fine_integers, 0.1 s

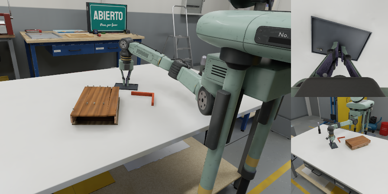R 888 9 20, 0 1 -100, 36 93 1, 6. Base. Camera -174 598 460, 75 -53 -40, -56 -83 5
88781,930,1990,5829,30857,104,565,0,0,0

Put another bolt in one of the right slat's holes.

88741,970,2281,5825,30857,118,0,0,20,1
